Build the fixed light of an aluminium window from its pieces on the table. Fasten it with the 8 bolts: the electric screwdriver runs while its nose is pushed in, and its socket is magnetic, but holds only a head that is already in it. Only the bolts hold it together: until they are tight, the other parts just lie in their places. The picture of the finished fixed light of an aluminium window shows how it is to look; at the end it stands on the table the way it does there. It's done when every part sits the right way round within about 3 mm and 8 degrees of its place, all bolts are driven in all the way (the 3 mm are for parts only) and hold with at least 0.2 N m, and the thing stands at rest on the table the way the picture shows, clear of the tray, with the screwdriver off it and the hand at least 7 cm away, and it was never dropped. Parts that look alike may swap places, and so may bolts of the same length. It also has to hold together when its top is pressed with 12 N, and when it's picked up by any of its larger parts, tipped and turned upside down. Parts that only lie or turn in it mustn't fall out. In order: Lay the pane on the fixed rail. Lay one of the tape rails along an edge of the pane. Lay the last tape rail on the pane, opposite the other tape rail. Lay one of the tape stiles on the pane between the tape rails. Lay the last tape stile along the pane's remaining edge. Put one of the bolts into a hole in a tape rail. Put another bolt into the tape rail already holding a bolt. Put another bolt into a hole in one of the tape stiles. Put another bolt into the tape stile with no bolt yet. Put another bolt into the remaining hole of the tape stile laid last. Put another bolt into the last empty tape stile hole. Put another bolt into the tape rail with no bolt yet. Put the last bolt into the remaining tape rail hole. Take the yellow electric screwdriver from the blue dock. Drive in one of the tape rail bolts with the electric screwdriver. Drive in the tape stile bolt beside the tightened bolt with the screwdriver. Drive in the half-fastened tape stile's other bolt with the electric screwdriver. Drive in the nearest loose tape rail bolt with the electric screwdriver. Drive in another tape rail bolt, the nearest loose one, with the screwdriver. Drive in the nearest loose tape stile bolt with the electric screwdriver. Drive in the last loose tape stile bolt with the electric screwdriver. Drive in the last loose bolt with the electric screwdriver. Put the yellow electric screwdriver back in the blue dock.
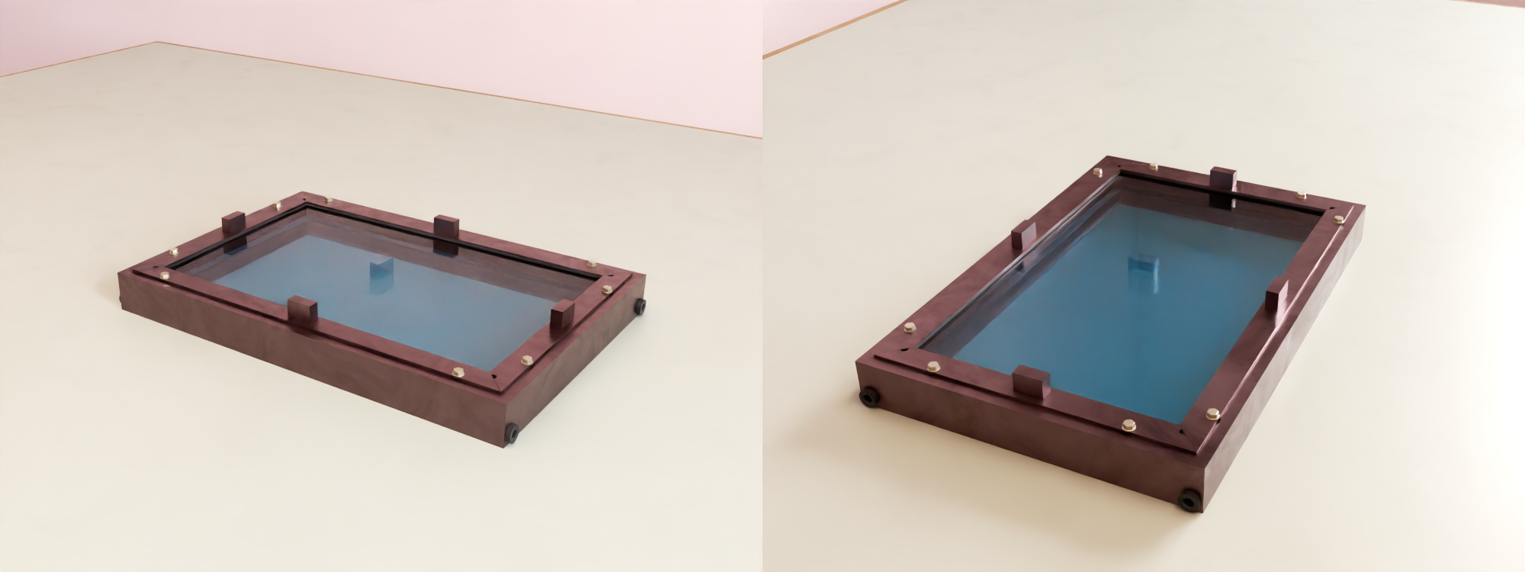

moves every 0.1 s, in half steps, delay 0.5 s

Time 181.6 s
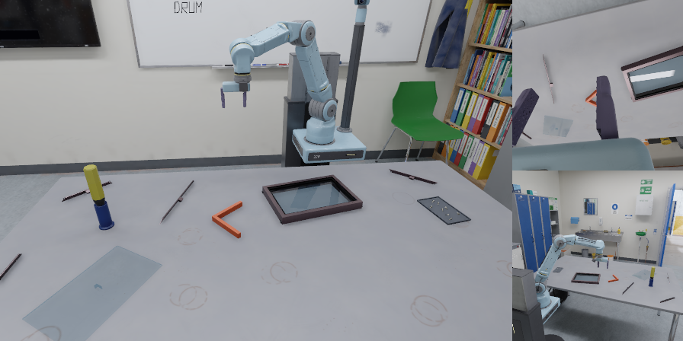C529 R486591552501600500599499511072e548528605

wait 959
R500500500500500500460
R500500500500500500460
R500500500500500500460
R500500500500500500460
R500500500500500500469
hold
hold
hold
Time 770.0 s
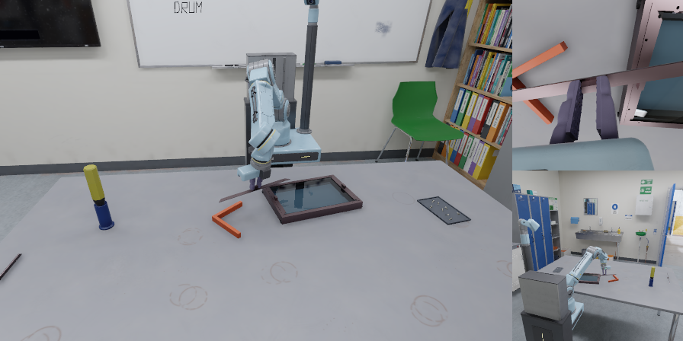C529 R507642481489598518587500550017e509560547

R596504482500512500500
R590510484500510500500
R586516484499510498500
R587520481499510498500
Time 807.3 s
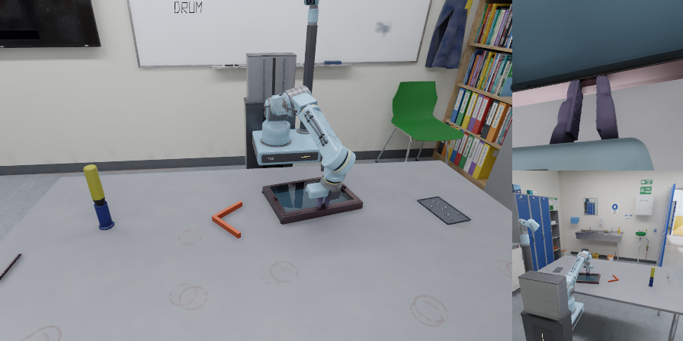C529 R559655471494598521596500527017e538581535

R501504502
hold
hold
R502506499
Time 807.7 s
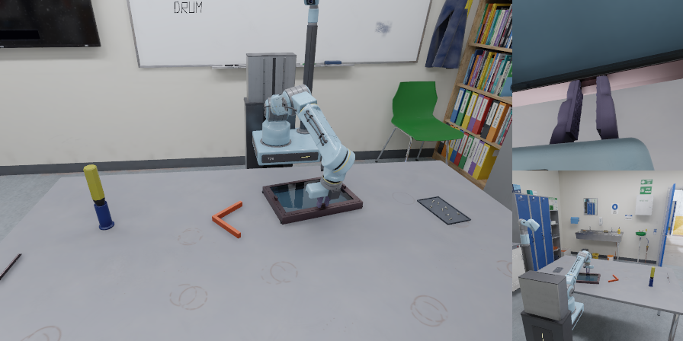C529 R559655471494598520596500527017e538580535

hold
R503506497
hold
hold
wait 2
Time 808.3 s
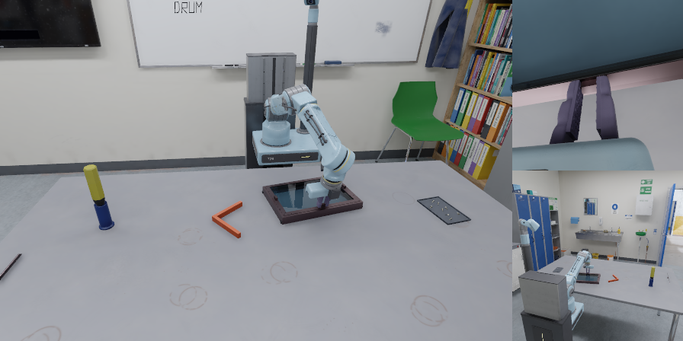C529 R559655471494598520596500527017e538580535

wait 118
R502506499
R503504501500502500500
hold
hold
hold
R504506500500502500500
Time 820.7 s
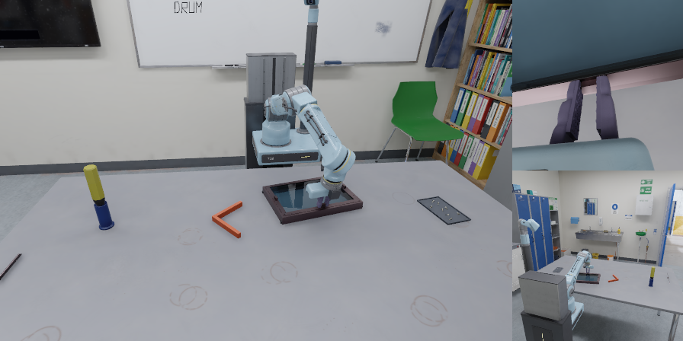C529 R559655471494598520596500528017e538580535

R504506499
hold
R505506496
hold
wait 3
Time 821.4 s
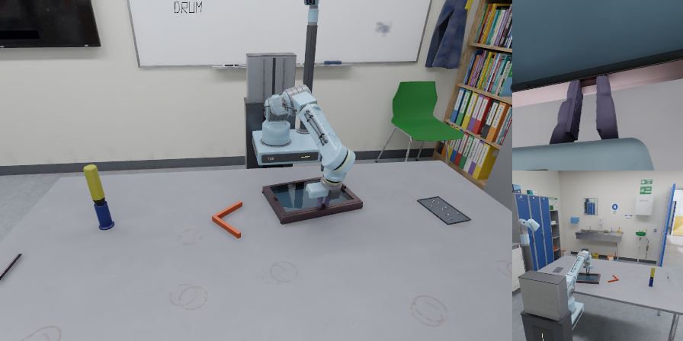C529 R559655471494598520596501527017e538580535

hold
hold
hold
hold
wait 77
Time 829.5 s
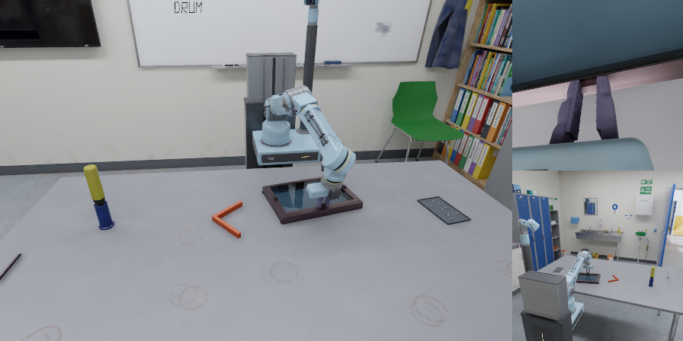C529 R559655471494598521596501527017e539581535

hold
hold
R504506494
R504504494499502498500
R506504493
R505502492
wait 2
R505502496
R503502497
R504502499
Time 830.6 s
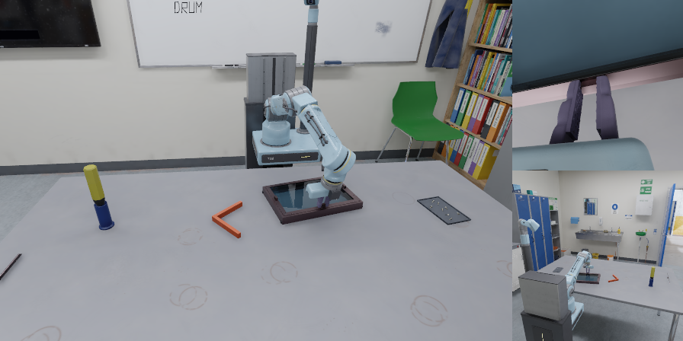C529 R559655471494597521597500526017e539582534

hold
R503502501
hold
R503502503
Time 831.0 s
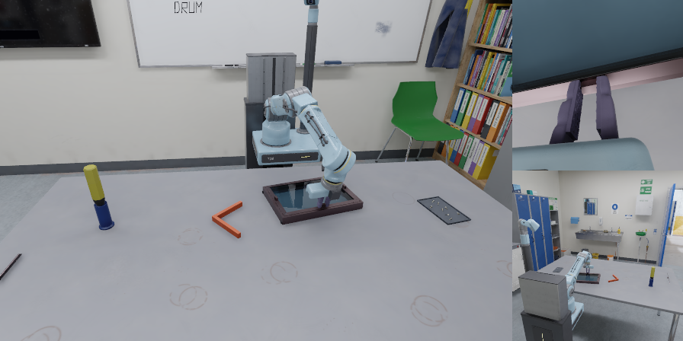C529 R559655471494598521597500526017e539581535

R503504503
hold
R503504501
R502504499
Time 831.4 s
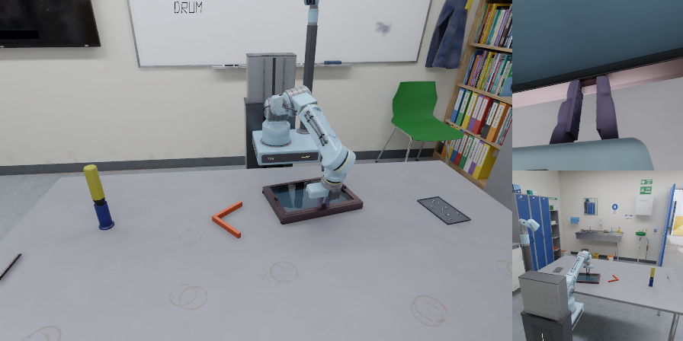C529 R559655471494598520597500526017e538580535

R504504499
hold
R503506497
hold
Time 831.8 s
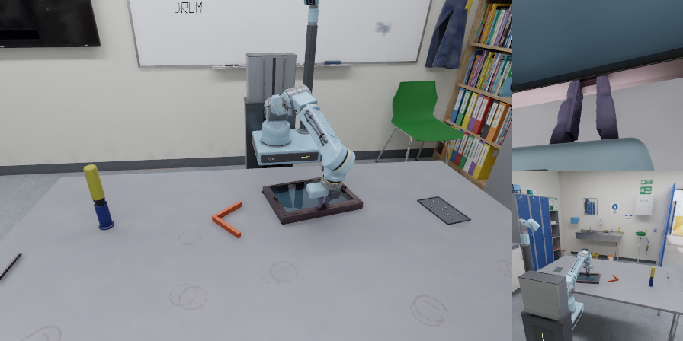C529 R559655471494598520597500526017e538580535

hold
hold
hold
hold
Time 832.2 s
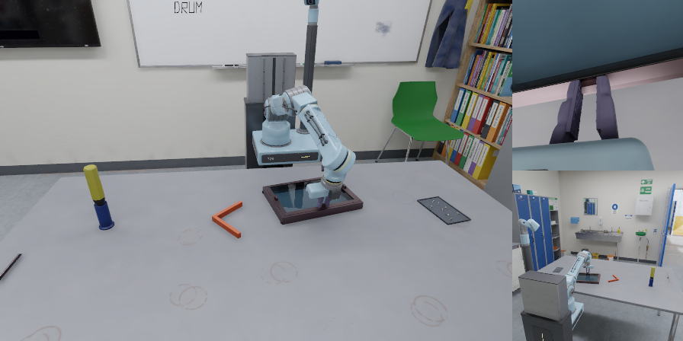C529 R559655471494598520597500526017e539581535

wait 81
R503504497
hold
R504504494497502499500
hold
hold
R504502494500502500500
R503502497
R503502497497502499500
R504502499
hold
R503502501
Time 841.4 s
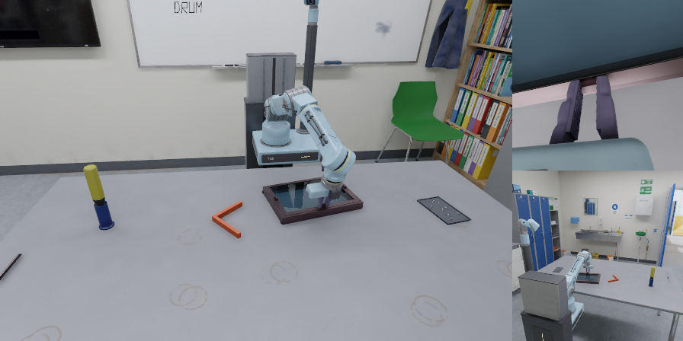C529 R559655471494598521597500526017e539582534

hold
R501502504e491500499
hold
R501504504
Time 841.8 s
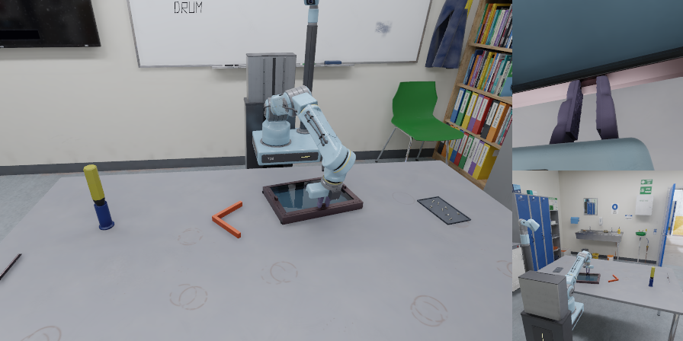C529 R559655471494598520597500525017e539581535

hold
R503504501
R502504499
R504504499
